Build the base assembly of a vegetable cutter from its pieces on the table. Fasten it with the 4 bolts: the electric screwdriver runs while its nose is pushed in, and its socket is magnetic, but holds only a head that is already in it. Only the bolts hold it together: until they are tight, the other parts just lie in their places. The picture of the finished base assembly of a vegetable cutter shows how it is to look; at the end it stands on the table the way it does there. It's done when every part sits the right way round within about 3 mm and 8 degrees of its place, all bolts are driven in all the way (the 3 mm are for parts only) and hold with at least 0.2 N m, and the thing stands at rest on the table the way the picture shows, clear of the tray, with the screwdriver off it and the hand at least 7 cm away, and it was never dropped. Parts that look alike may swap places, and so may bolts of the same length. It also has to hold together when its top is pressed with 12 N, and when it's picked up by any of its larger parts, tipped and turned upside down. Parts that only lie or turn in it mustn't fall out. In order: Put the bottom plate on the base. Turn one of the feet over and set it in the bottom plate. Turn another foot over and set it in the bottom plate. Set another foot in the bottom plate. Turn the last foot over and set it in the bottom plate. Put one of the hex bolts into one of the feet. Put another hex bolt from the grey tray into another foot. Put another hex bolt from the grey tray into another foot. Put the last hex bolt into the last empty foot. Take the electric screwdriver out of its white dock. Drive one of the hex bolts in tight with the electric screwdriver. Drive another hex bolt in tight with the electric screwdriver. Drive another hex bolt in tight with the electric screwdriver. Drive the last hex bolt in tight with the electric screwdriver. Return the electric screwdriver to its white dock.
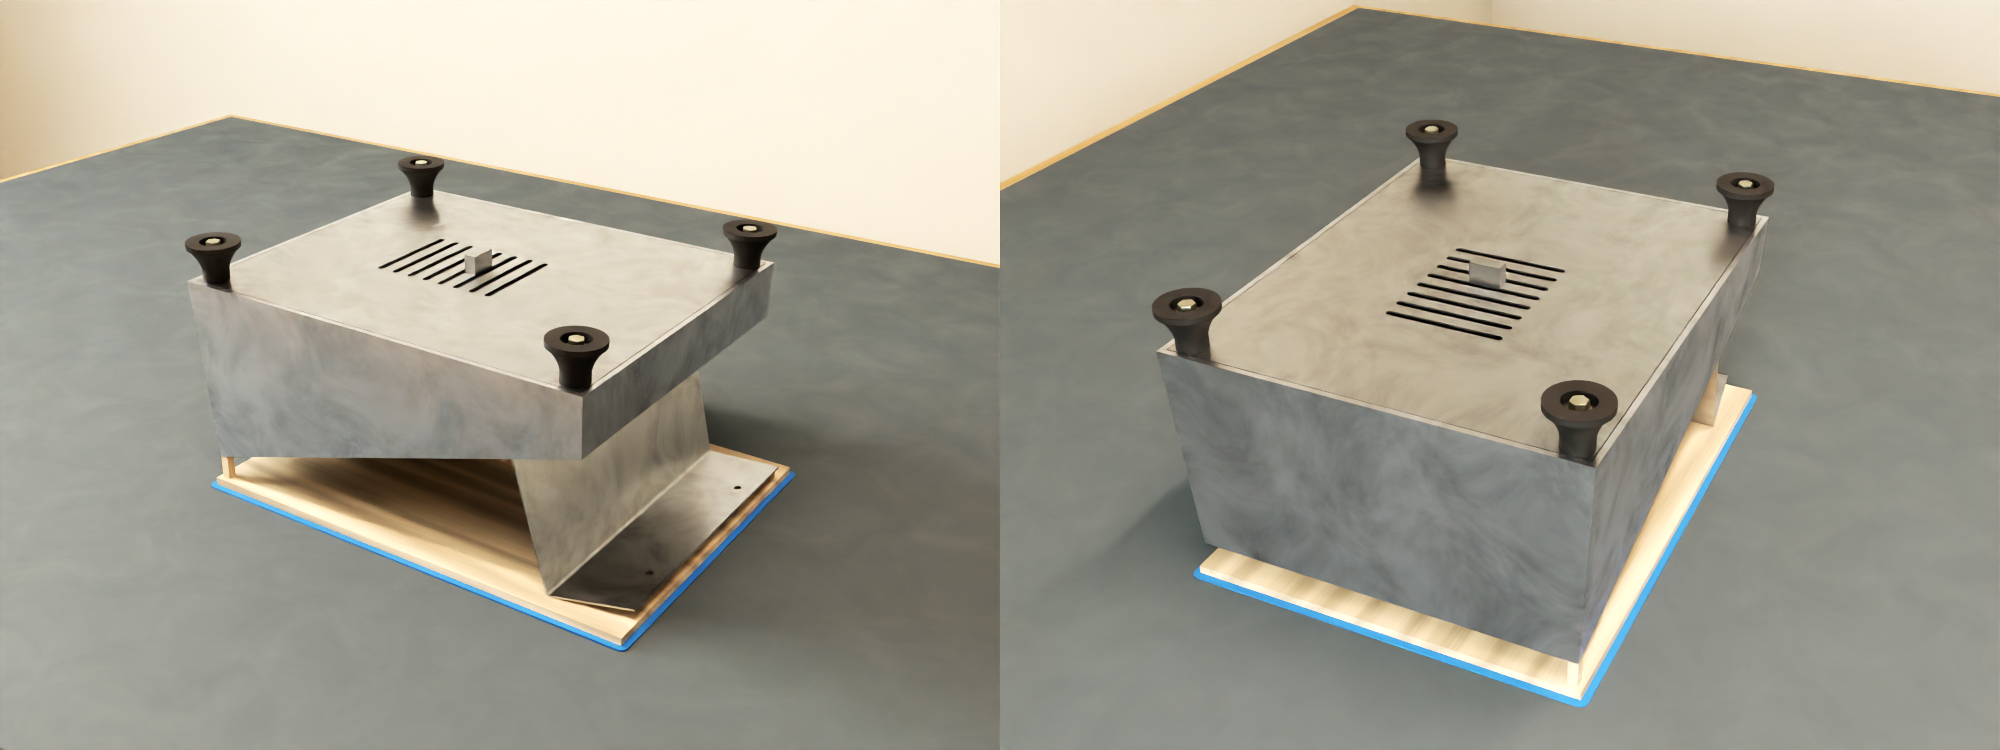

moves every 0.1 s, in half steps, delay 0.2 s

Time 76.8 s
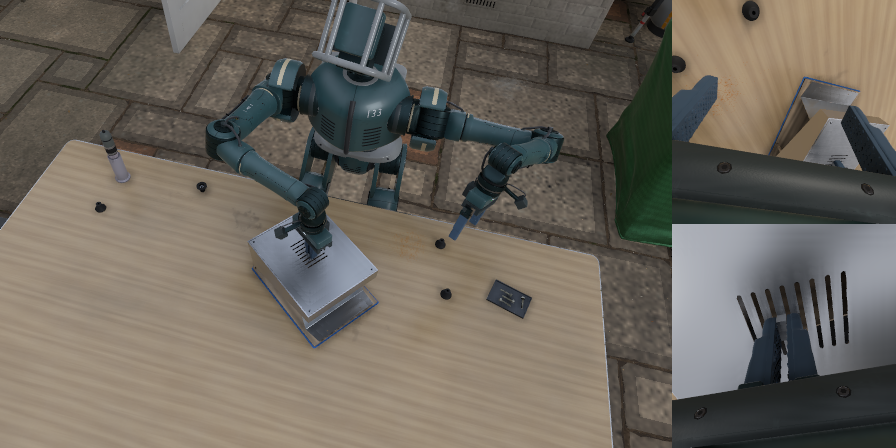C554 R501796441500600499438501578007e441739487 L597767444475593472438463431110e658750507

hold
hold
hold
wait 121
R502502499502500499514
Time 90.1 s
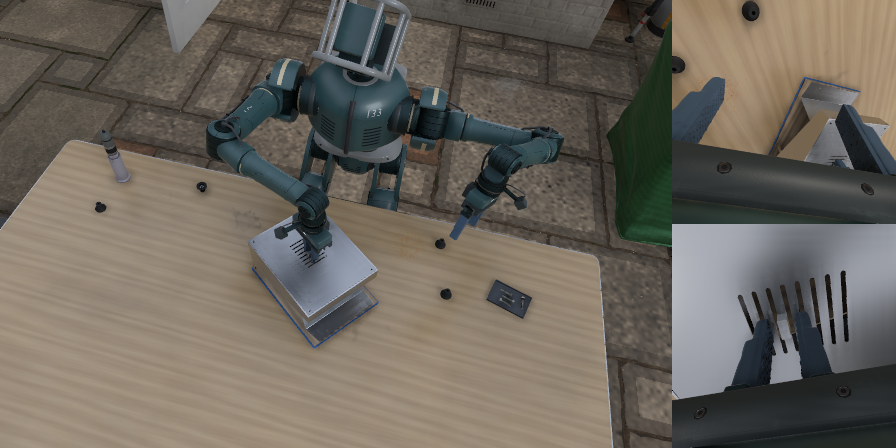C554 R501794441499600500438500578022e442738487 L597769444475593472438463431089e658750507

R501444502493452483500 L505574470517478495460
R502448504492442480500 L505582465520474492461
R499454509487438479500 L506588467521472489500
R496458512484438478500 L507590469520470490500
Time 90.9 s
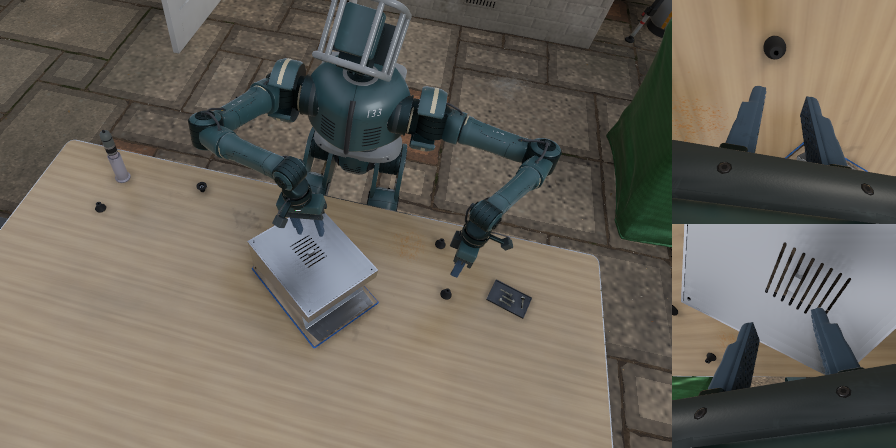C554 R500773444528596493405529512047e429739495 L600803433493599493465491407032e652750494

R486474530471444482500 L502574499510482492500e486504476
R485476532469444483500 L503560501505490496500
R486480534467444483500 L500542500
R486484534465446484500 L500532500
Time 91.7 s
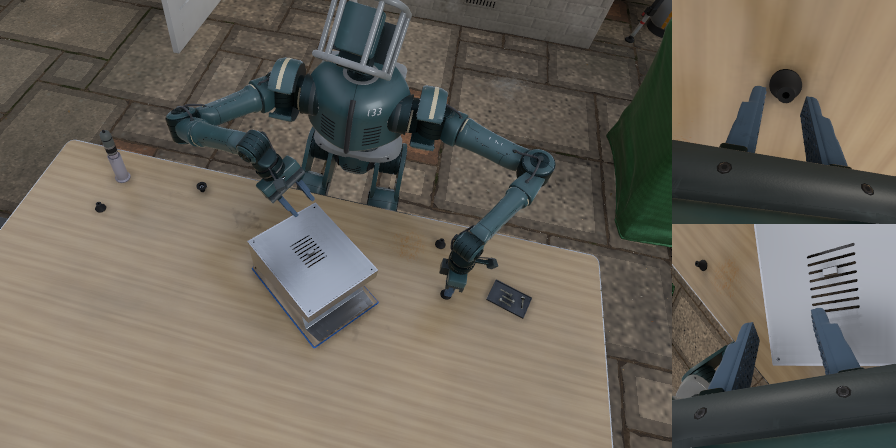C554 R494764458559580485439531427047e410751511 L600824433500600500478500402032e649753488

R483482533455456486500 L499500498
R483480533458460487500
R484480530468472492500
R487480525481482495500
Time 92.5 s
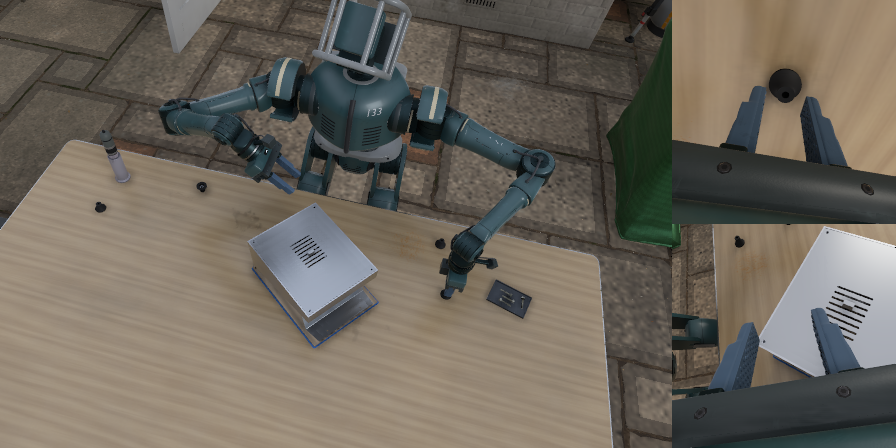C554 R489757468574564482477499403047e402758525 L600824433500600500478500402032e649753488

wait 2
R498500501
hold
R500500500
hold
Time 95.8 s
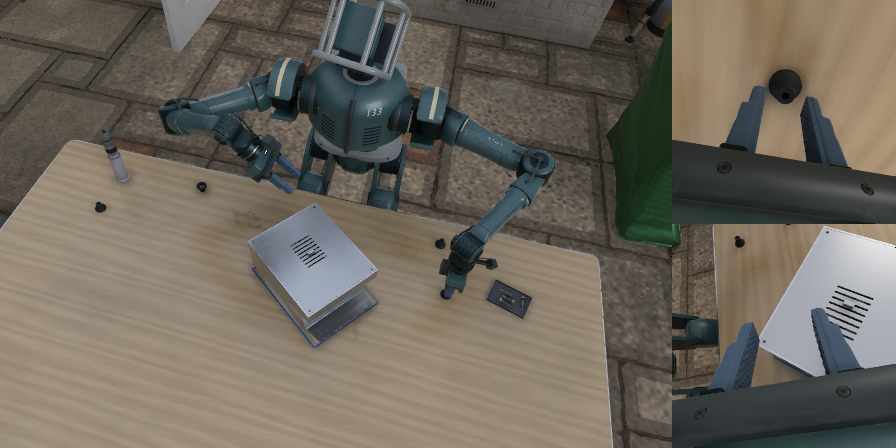C554 R489757468574564482477500403047e402758525 L600825433500600500478500402032e649753488

hold
hold
L500500500500500500468
hold
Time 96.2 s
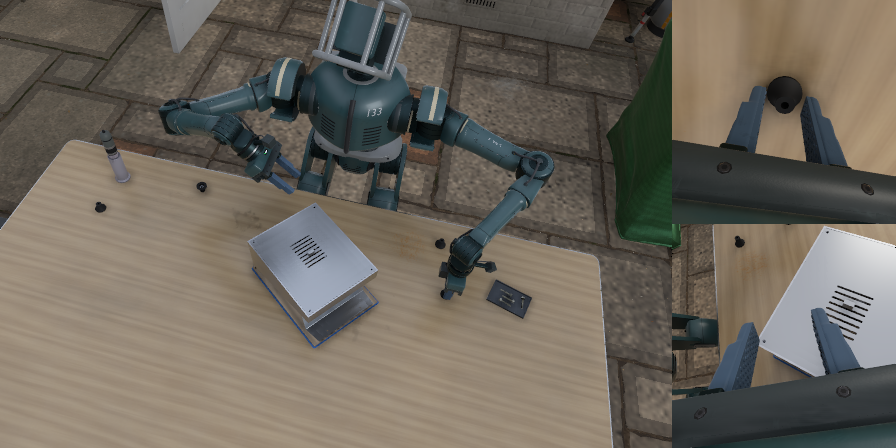C554 R489757468574564482477500403047e402758525 L600828433500600500478500402032e648754487

hold
hold
hold
hold
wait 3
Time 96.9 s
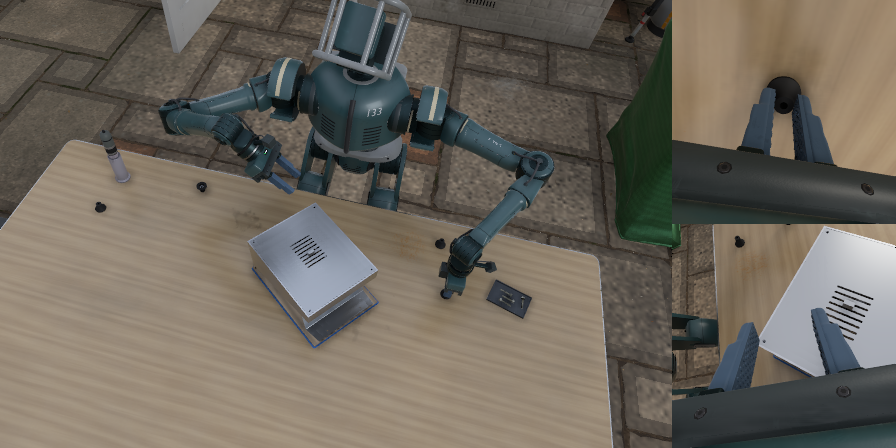C554 R489757468574564482477500403047e402758525 L600828433500600500478500402016e648754487

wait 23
L500498500
L500486500
L499468498
L496442502502494506500
L496418506505488511500
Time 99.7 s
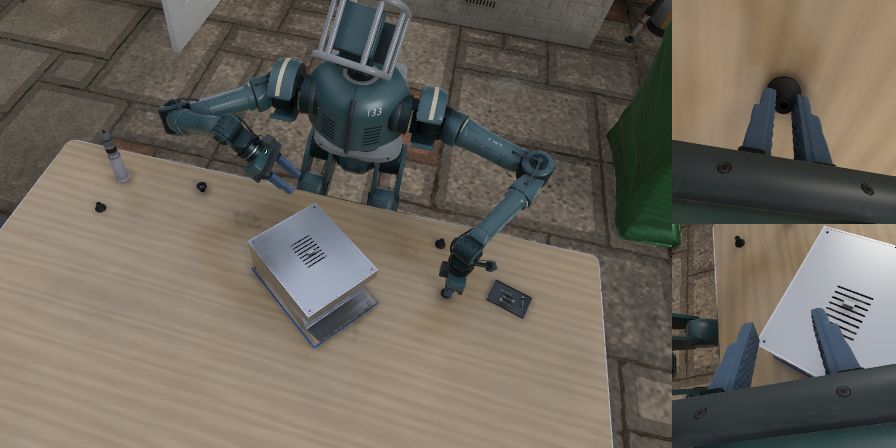C554 R489757468574564482477500403047e402758525 L600825433500600500478500402016e649753488

L486404508507476523500
L473396509512464534500
L457398511519458540500
L446400516522456543500
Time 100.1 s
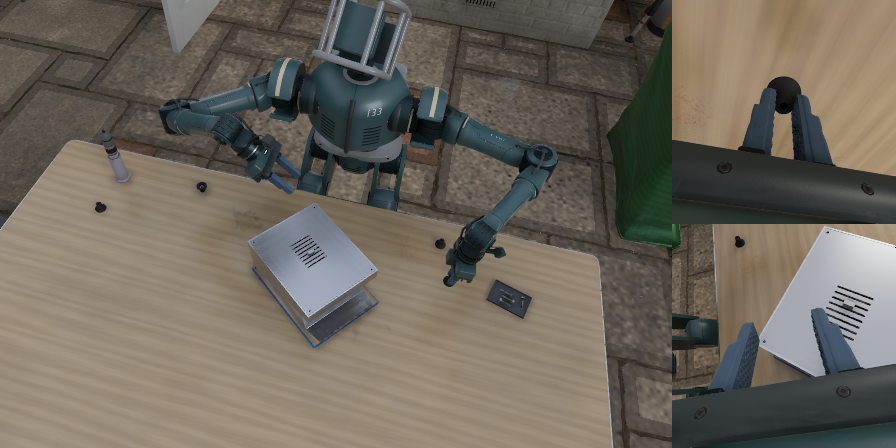C554 R489757468574564482477500403047e402758525 L597805434484599504495503400016e651751492

L431406522527456543500
L419416529531456543500e502488506
L405430533535458542500
L398442536538460540500
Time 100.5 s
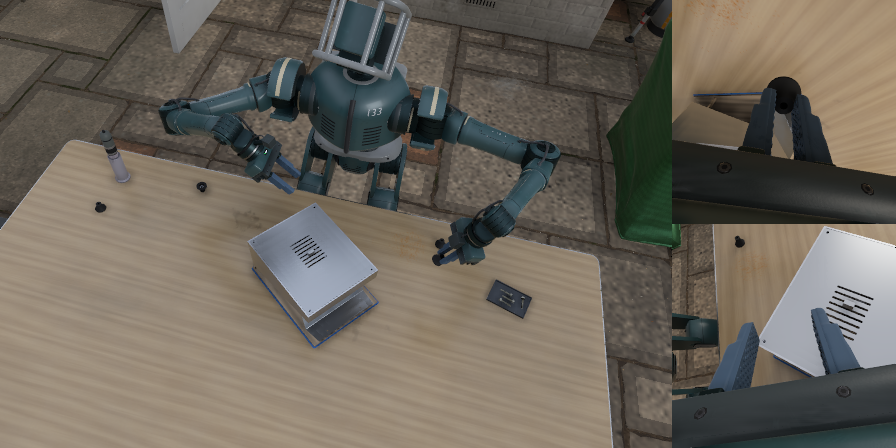C554 R489757468574564482477500403047e402758525 L583785439452587511523525406016e652749494

L392452536543464541500
L394460536543466541500
L394468536547468541500
L395474535549472540500
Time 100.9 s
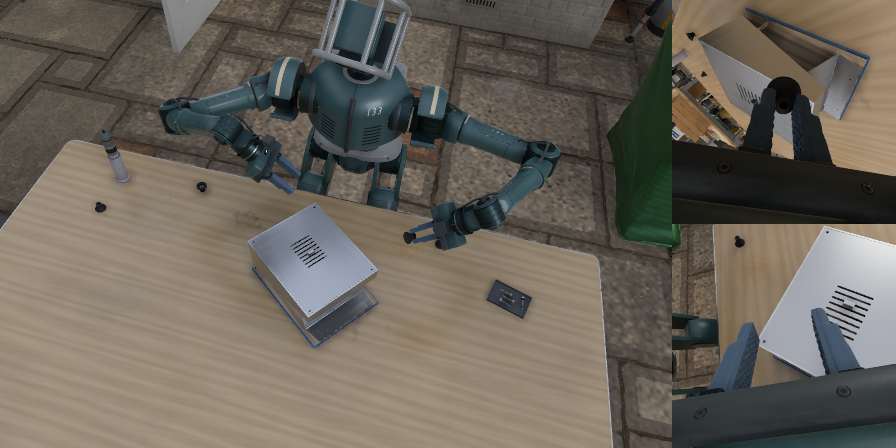C554 R489757468574564482477500403047e402758525 L561774447426565517535559427016e651749492

R506500500 L394476536551476539500e487506479
R516502498e507504486 L392472538553480539500
R530502494 L392468538555484538500
R542500491 L396468532554488536500
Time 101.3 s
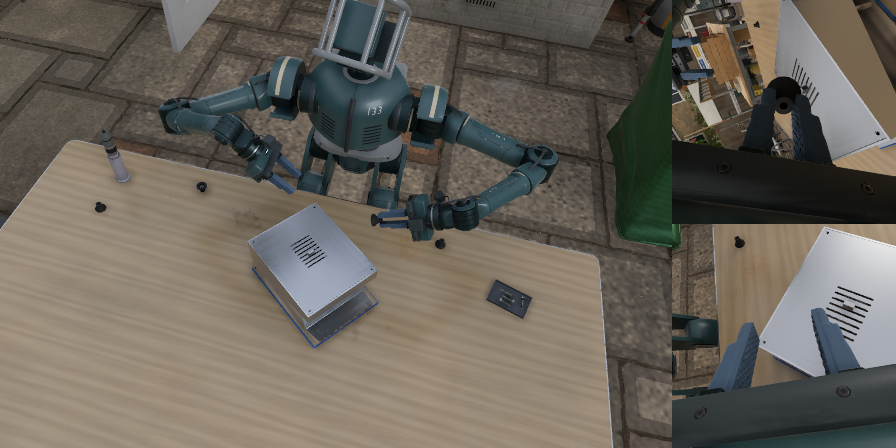C554 R490757468574564482477500403047e402758525 L541769453410538520526586456016e650750490

R546498492 L404464529548492532500
R544500490 L412462528539496525500e456520451
R537500491 L434466523523498514500
R534500492 L455474517509498507500
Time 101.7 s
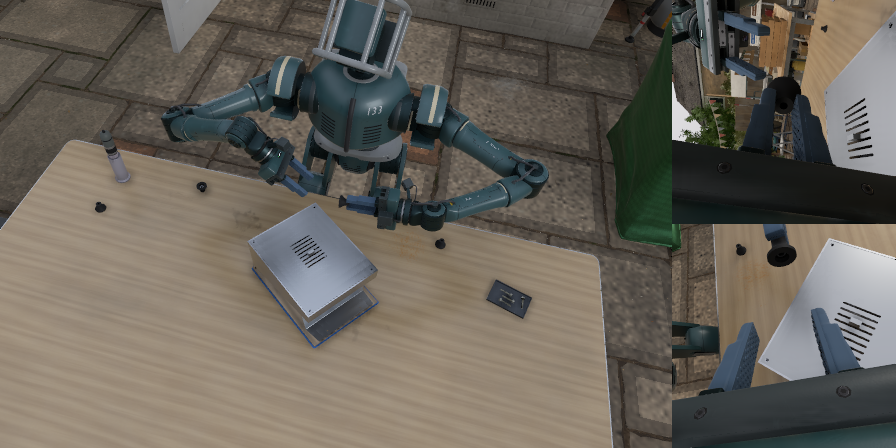C554 R500758466574564482477500403047e407758517 L518760461403504522504600496016e641756478

R534500492 L478486509
R534500492
R528500495 L498500501
R522500495
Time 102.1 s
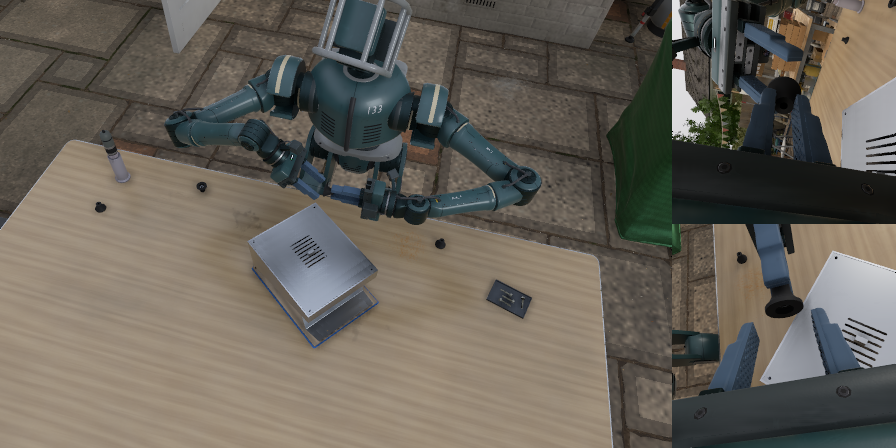C554 R507758464574564482477500403047e410757511 L512756463402500521501600500016e637756475

R512498497
hold
hold
hold
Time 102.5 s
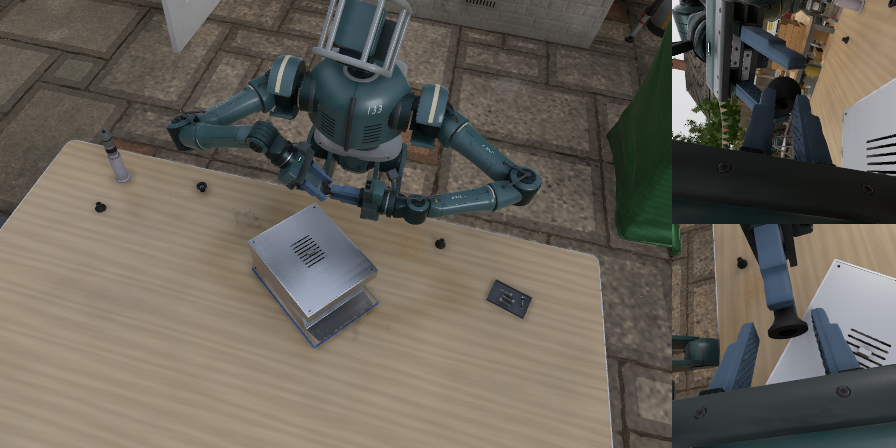C554 R510757464574564482477500403047e412756509 L512756463402500521501600500016e637756475

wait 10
R500500500500498500500
hold
hold
hold
hold
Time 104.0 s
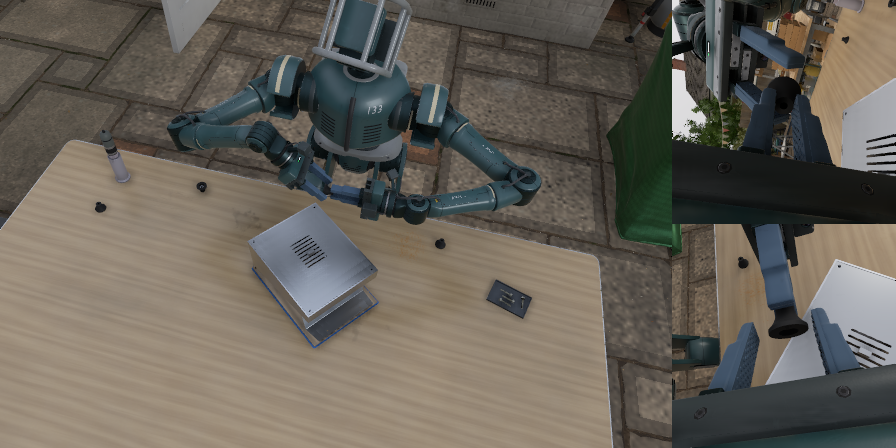C554 R510757464575564483478500403047e412756509 L512756463402501521501600500016e637756475

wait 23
R499502498
R498504494500500500460
R498504494500500500460
R499502498500500500460
R500500500500500500463
hold
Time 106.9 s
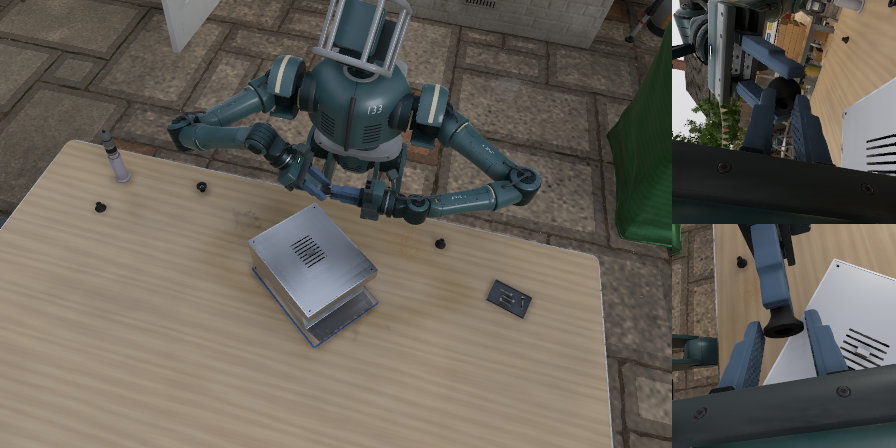C554 R509758463575564483478500403032e412757509 L512756463402501521501600500016e637756475

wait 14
L500500500500500500514
hold
hold
hold
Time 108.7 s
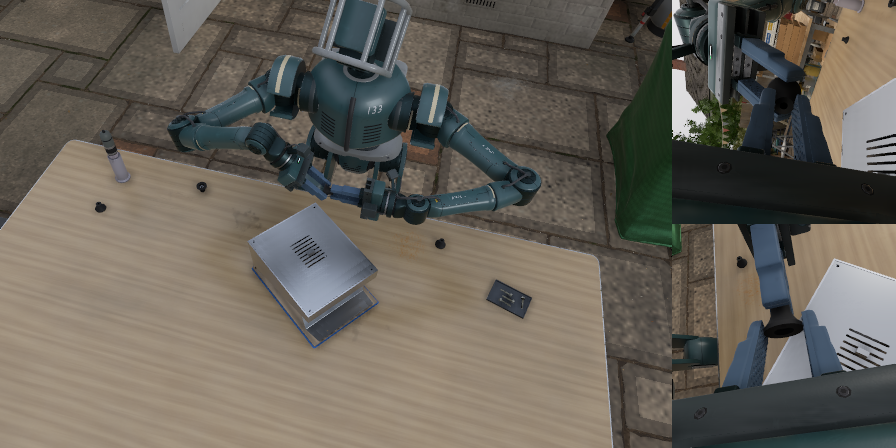C554 R509758463575564483478500403031e412757509 L512756463402501521501600500021e637756475

R494500500 L506500500
R480500504 L517500495
R473500498498500501500 L530498494
R473498483493498505500 L540498492
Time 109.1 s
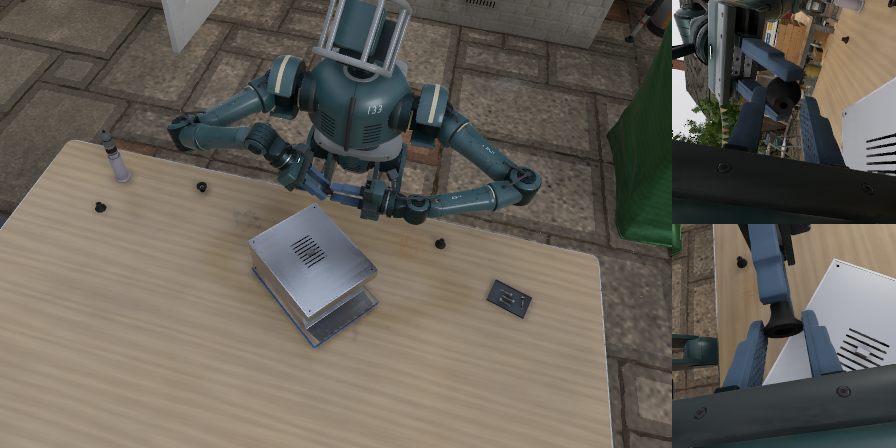C554 R508758463575564483478500403031e411757510 L513756463402501521501600500030e638756476

R480500458482494514500 L549498493
R487504438468488526500 L558500493
R490506424459484537500 L567500500
R492506419456480544500 L576500505
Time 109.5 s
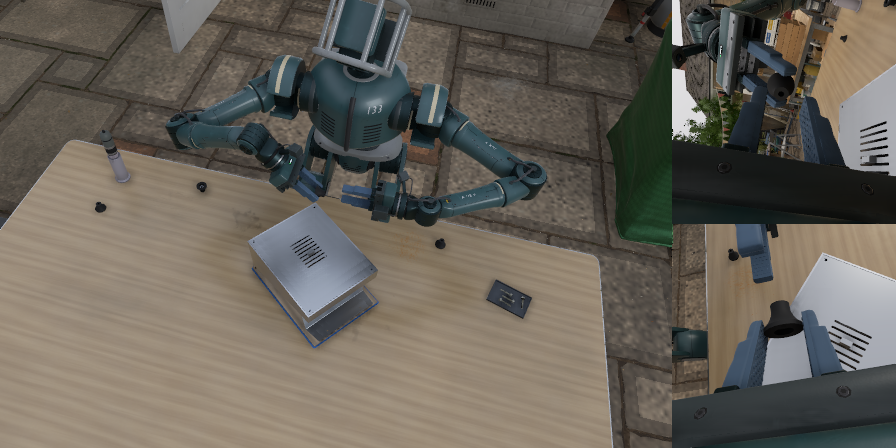C554 R503758457571567479481489402031e412756508 L522756461402501521501600500030e645755483

R495508415456478546500 L580500510
R496510417459476547500 L578502511
R496512417462476550500 L572502511
R496512417464474554500 L563500511
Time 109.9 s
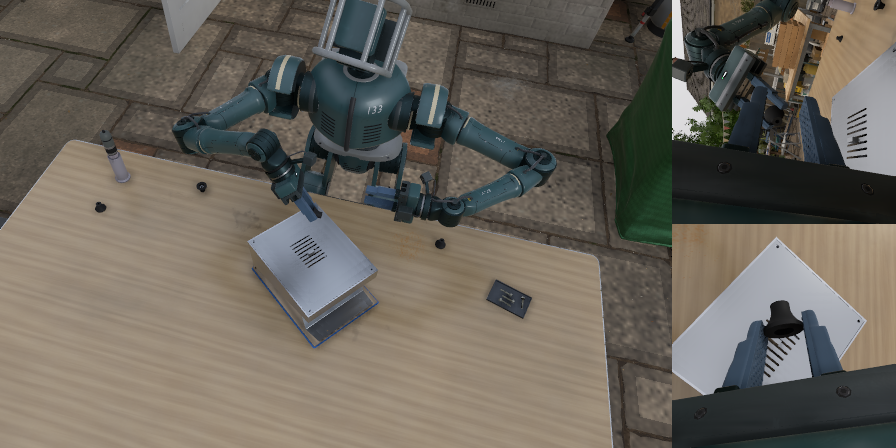C554 R502759442555577467501460408031e419751501 L536756462402501521501600500030e652755493

R497514419467474555500 L547498509
R498518423471474555500 L531500502
R500524422475472556500 L518500501
R502530421479472559500
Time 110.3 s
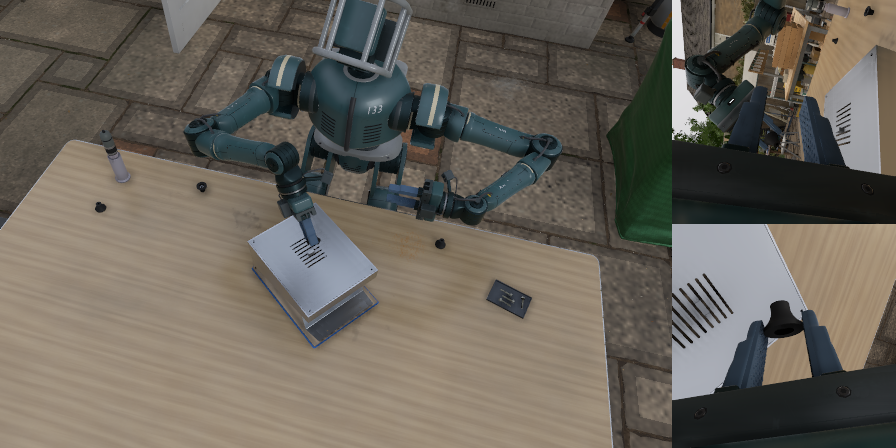C554 R501762425531584455536446424031e429744493 L549756464402501521501600500030e657753504

R500534426482472560500
R500538433486472560500
R500546442490474560500
R501556450493474561500
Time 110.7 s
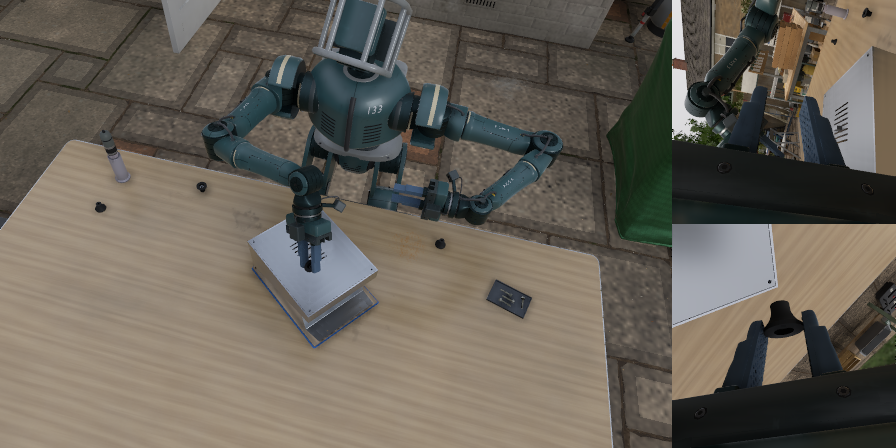C554 R501769407502583445574462445031e446739485 L551756465402501521501600500030e658753506

R499564461496478552500
R501568476499486535500
R500560489501492517500
R501544497500496506500
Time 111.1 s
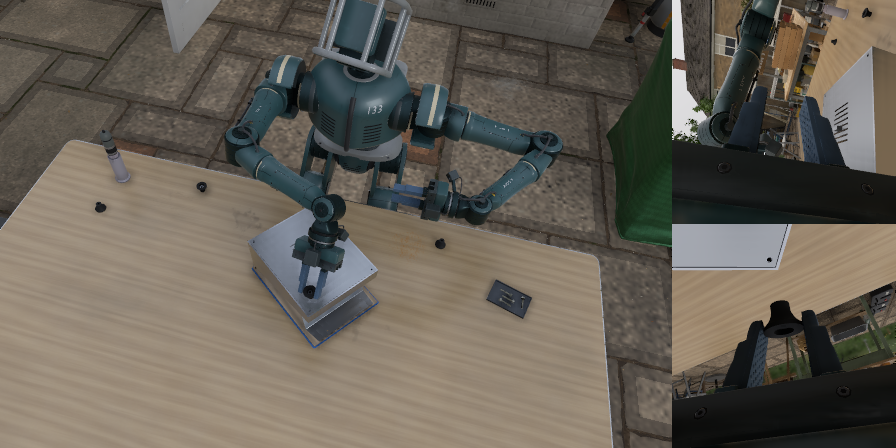C554 R501781397479578440592494460031e457741481 L551756465402501521501600500030e658753506

R500528500 L500500500
hold
hold
hold
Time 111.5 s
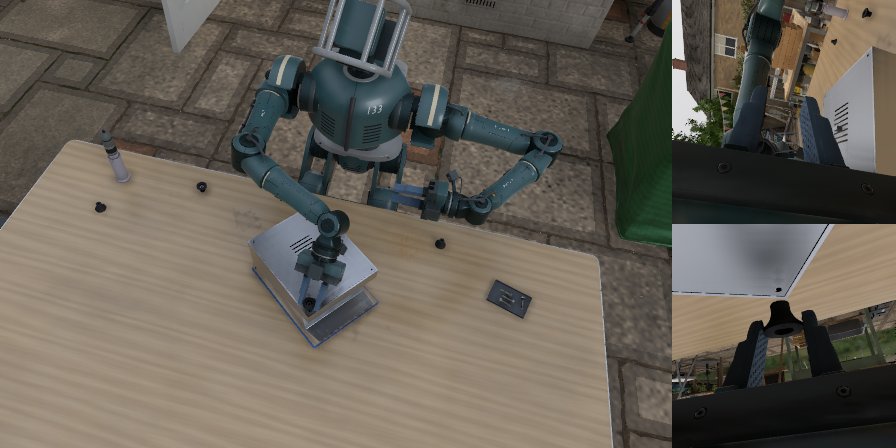C554 R501789397477577440593499462031e458744481 L551756465402501521501600500030e658753506

R500500500
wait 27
R500502500
R502508499
R501514497
R501514497
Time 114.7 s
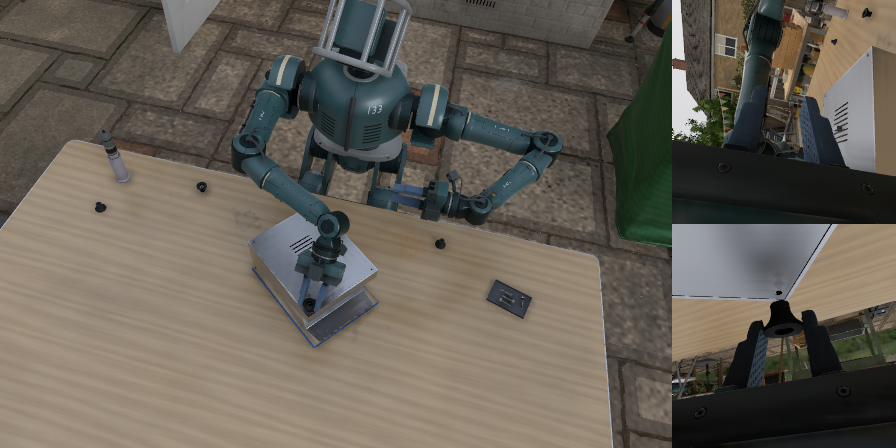C554 R501790397477577440593498462031e458744481 L551756465402501521501600500030e658753506

R500512500
R500508500
R500504500
R500502500
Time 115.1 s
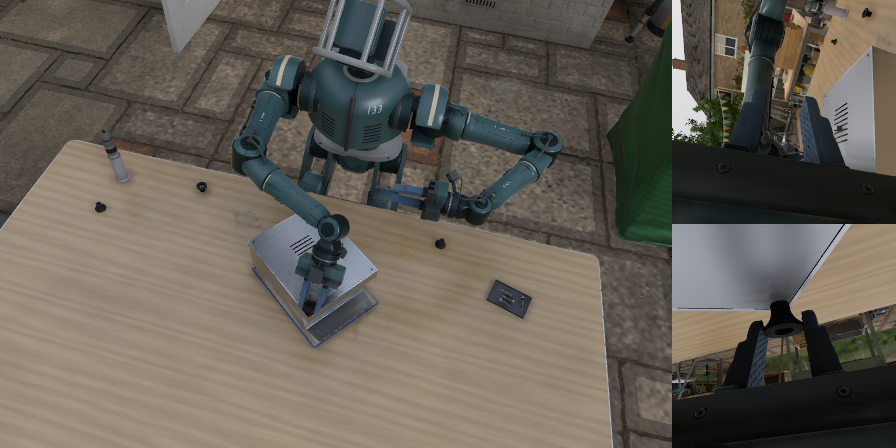C554 R501792396477577440593498463031e458746481 L551756465402501521501600500030e658753506

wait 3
Re503490501
Le500500500
hold
hold
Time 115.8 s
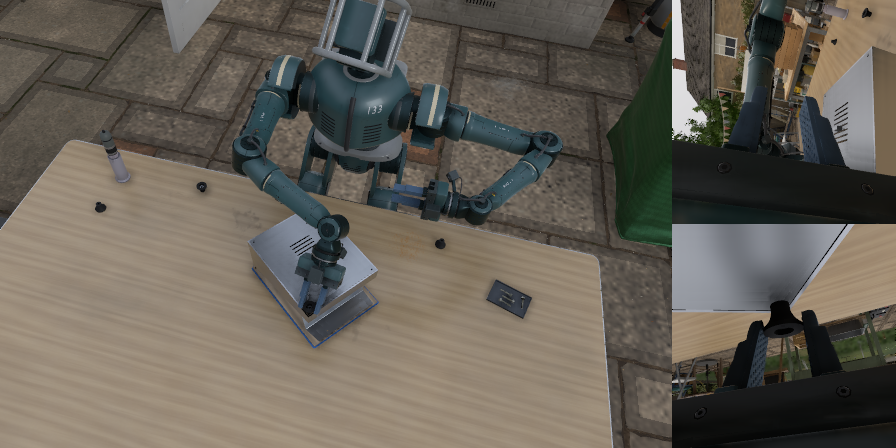C554 R501792396477577440593498463031e459745481 L551756465402501521501600500030e658753506

hold
hold
R500502500500500500500
hold
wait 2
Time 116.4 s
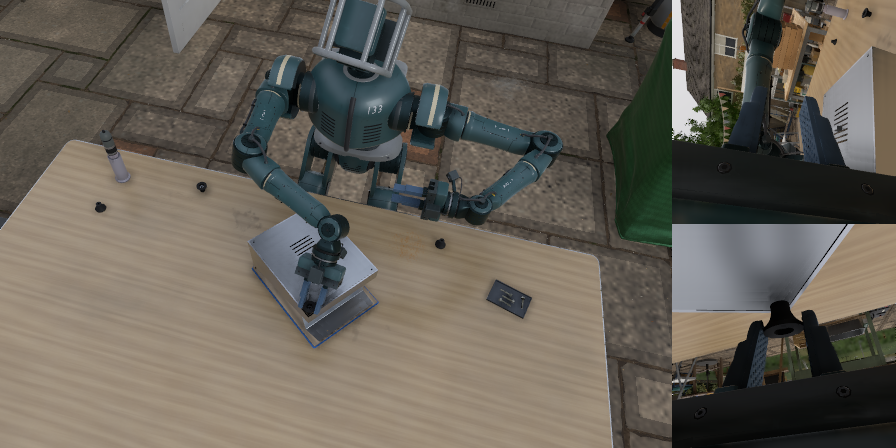C554 R501792396477576440593498462031e459744481 L551756465402501521501600500030e658753506

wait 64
R500502500500500500515
R500502500500500500514
hold
hold
hold
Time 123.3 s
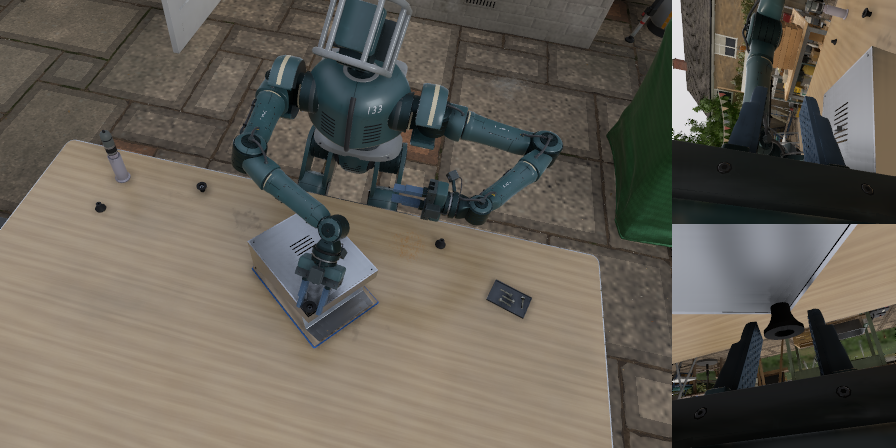C554 R501793396477576440593498462045e459744481 L551756464402501521501600500030e658753506

R500486500
R500470500500500500486
R497462503
R490466506
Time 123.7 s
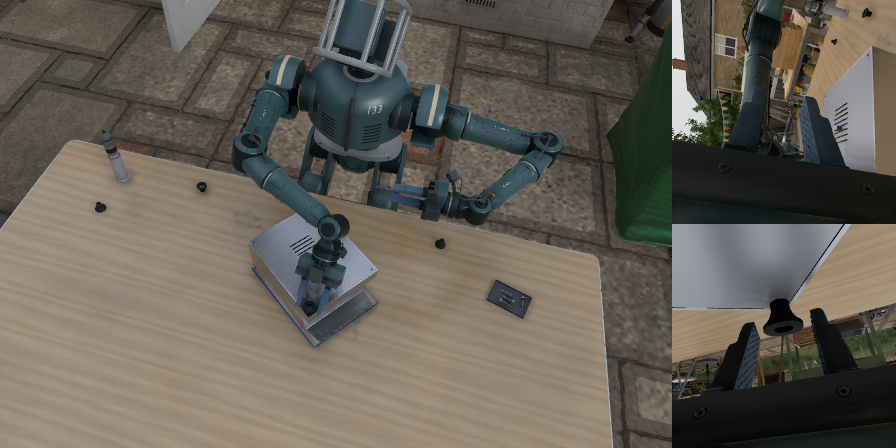C554 R501790396477576440593498462037e459742481 L551756464402501521501600500030e658753506

R470468517502502499500
R446472531
R425474544503504497500
R411474552504506494500
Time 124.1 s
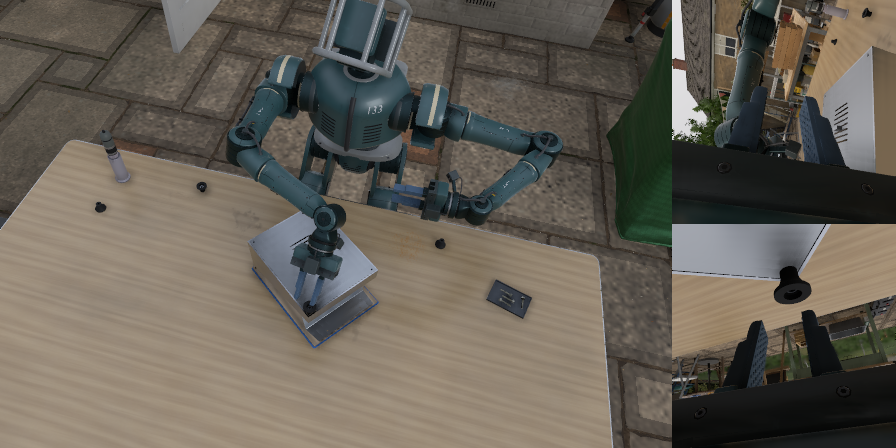C554 R495783400477577440592498462031e452738483 L551756464402500521501600500030e658753506

R406478554506508493500
R402480556507510495500e412498549
R404488555508510494500
R405494557508510494500
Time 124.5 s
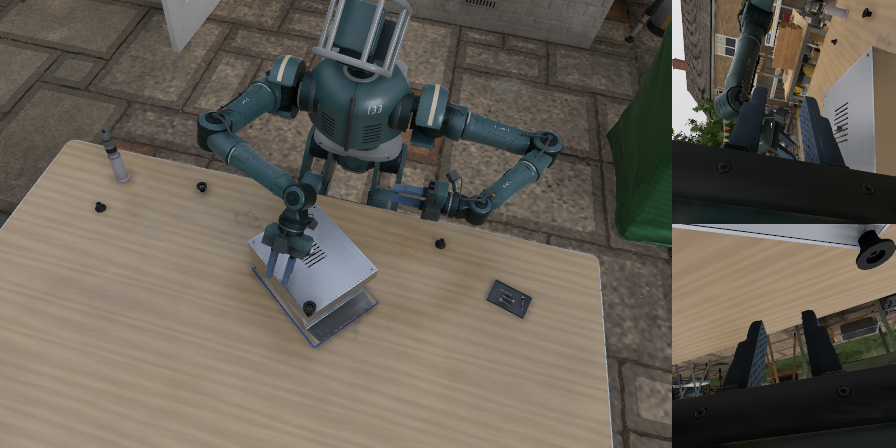C554 R476778411477580444590496457031e432736493 L551756465402501521501600500030e658753506

R407496558506510493500
R405498559506512493500
R405500557508512494500
R403502558508510494500
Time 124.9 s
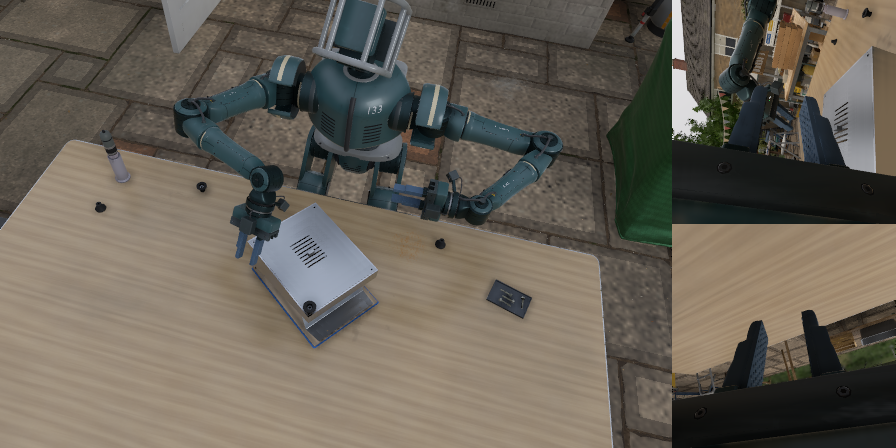C554 R458777422477583449587494451031e420736502 L551756465402501521501600500030e658753506

R405504557507510495500
R403504558507510495500
R405506557507510495500
R404508555507510495500
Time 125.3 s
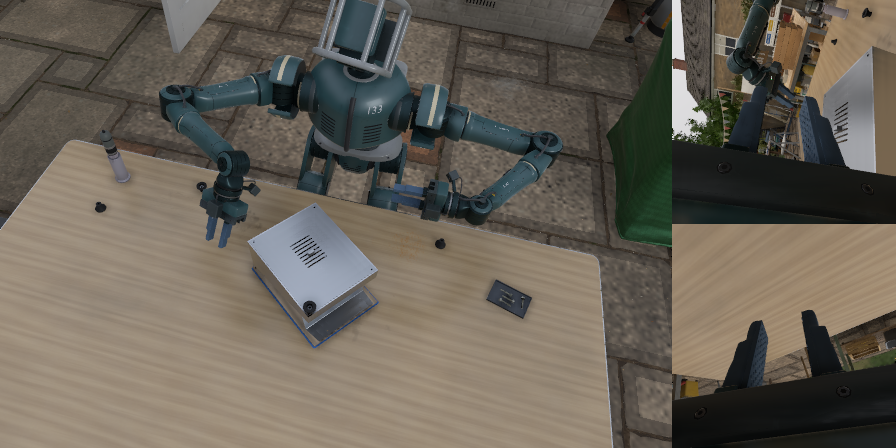C554 R435777436477586455582493444031e405740522 L551756465402501521501600500030e658753506

R406512556507510495500
R405516559507512495500
R405518559507512497500e481512573
R408520555507510497500
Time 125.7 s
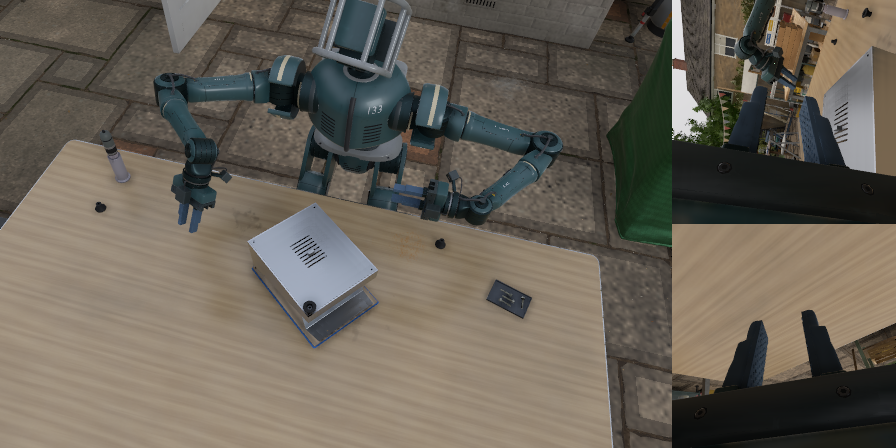C554 R418779447477589460578492438031e399743534 L551756464402501521501600500030e658753506

R409520553507510495500
R408524555507510495500
R406526556507510497500
R405528559507512497500
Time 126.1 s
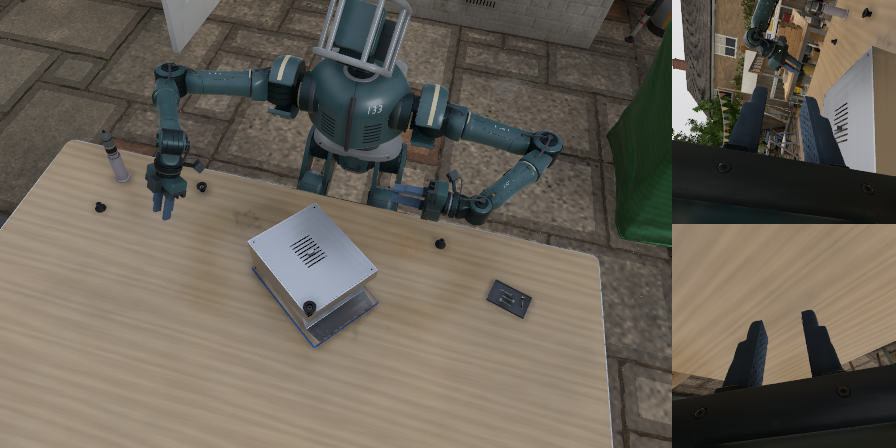C554 R395784460478592467572493431031e396747552 L551756465402501521501600500030e658753506

R407530558506512498500
R410530555506510498500
R410532555507512497500
R410536555507512497500
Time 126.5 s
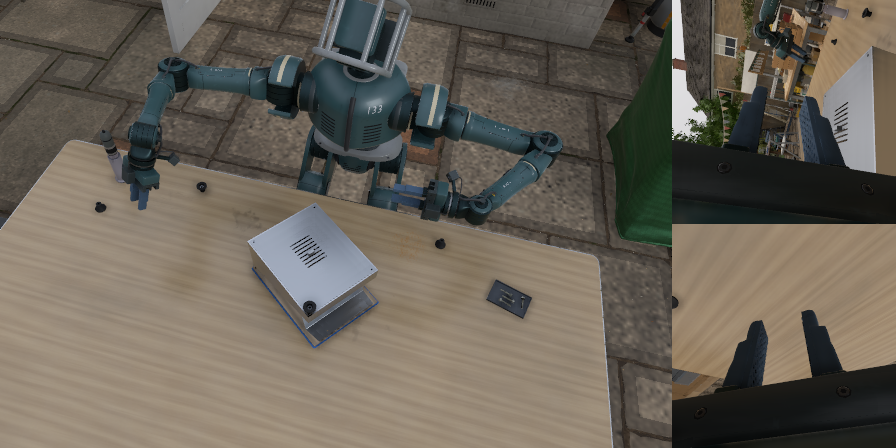C554 R378790471477593472567494426031e395749560 L551756465402501521501600500030e658753506

R412540554506512498500
R413542551506510498500
R416546552506510498500
R418552552507512497500
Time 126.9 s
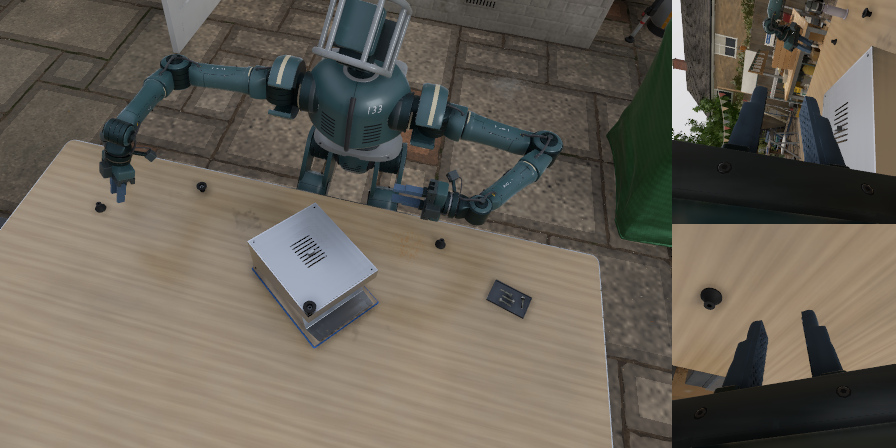C554 R359797482478595479561496421031e396751565 L551756465402501521501600500030e658753506

R421560550506510498500
R427566543504508500500
R441568535504506500500
R460564523
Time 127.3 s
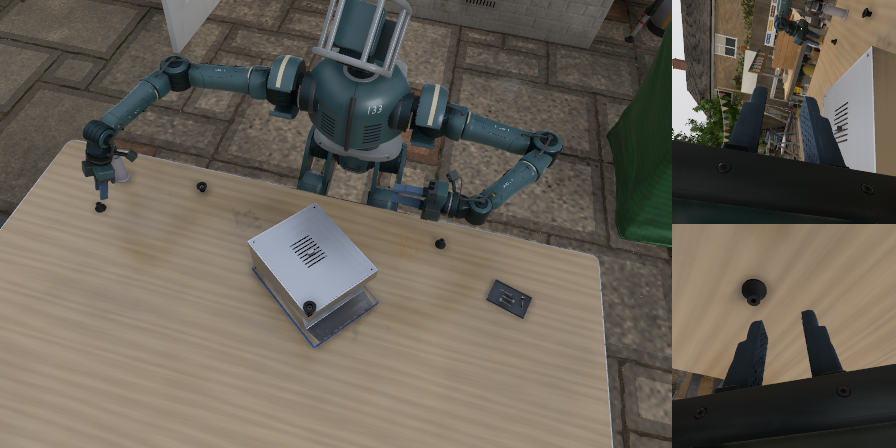C554 R340811494479597485554499416031e396752564 L551756465402501521501600500030e658753506

R480552510
R493540503
R499524498
hold
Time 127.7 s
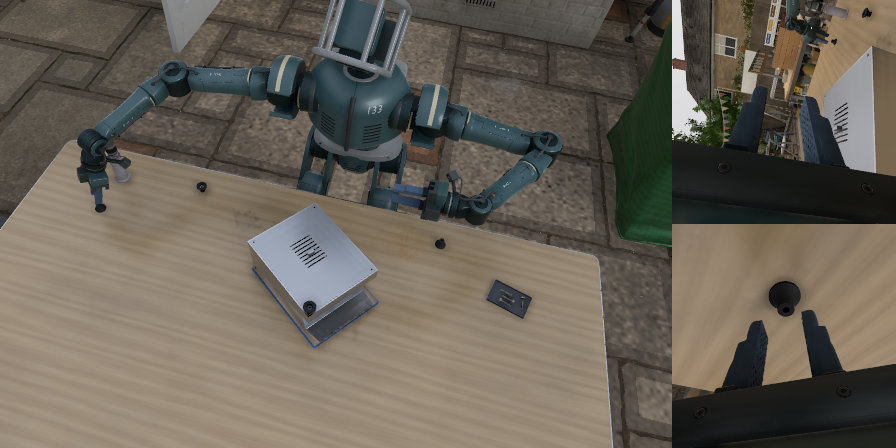C554 R334823497479597486553500415031e395754560 L551756465402501521501600500030e658753506

hold
hold
hold
hold
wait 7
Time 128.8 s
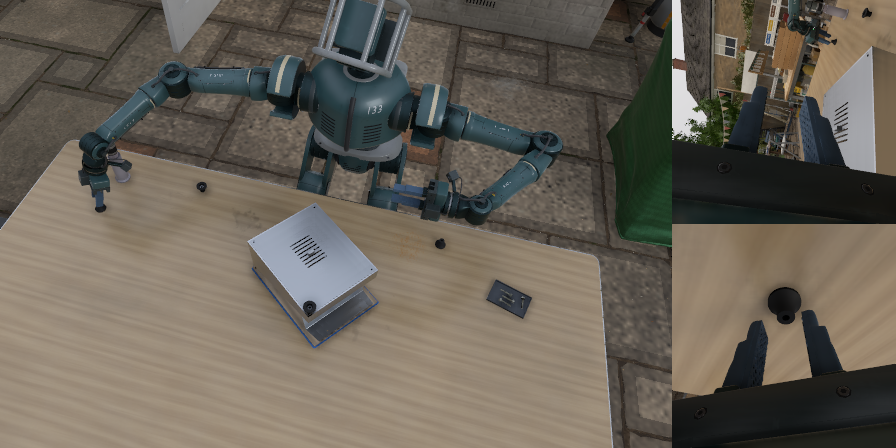C554 R334824497479597486553500415031e395754560 L551756465402501521501600500030e658753506

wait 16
R502504499
R501512497
R500518496
R498520496
R501516497
hold
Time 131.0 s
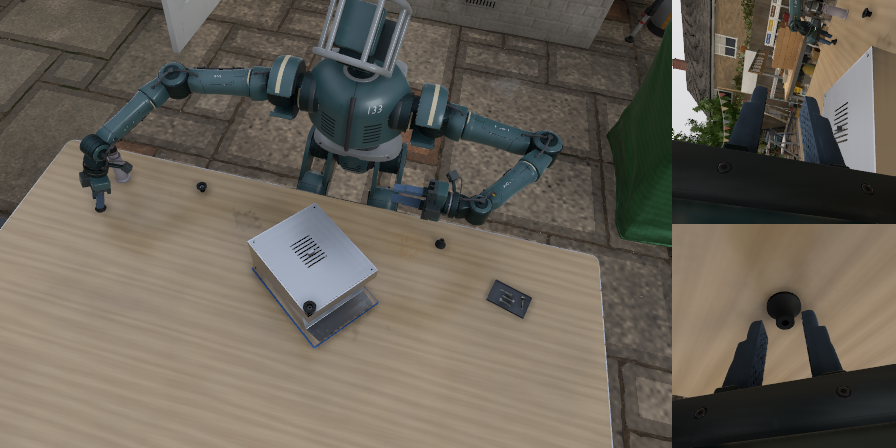C554 R334826497479597486553500415031e395755559 L551756465402501521501600500030e658753506

hold
hold
R498500501500500500468
hold
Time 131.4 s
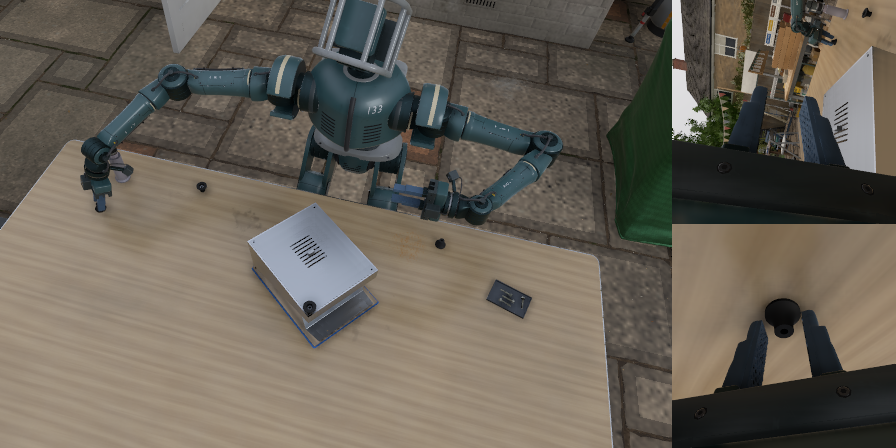C554 R335828497479597486553500415031e395755558 L551756465402501521501600500030e658753506

R500500500
hold
hold
hold
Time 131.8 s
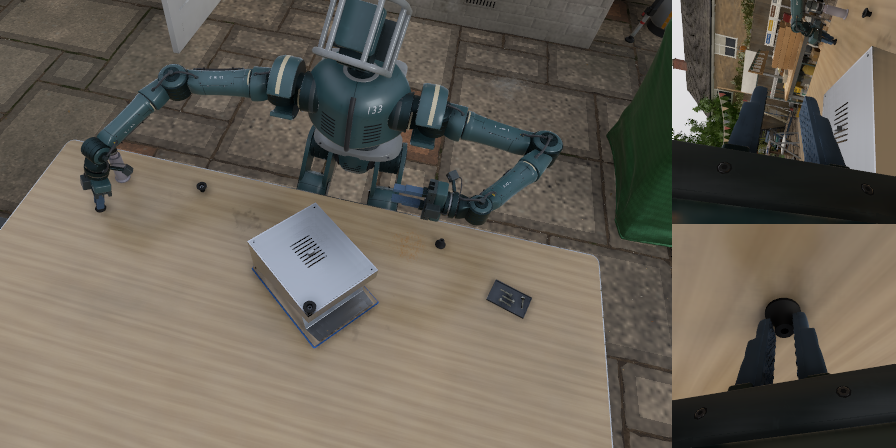C554 R334828497479597486553500415016e395755558 L551756465402501521501600500030e658753506

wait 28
R500488500
R500470500
R504444498499502498500
R510424498498502496500
R520410496496504491500
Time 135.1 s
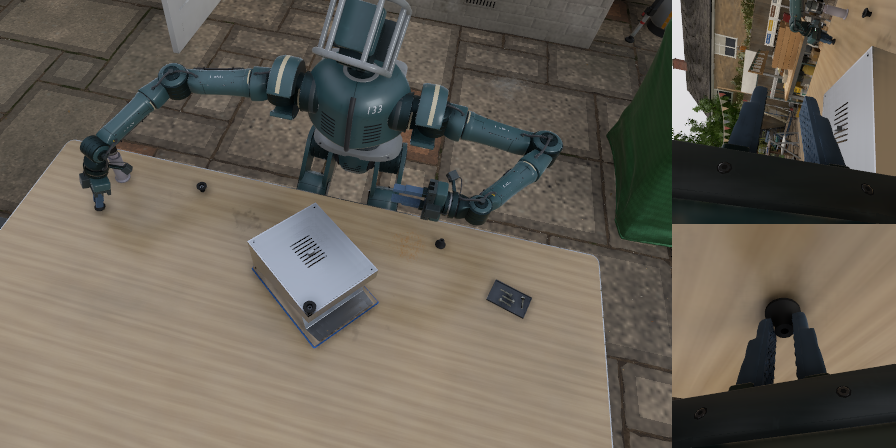C554 R334824497479597486553500415016e395754560 L551756465402501521501600500030e658753506

R534408494496506484500
R553408491495510478500
R566414488495512472500
R579422482496512469500
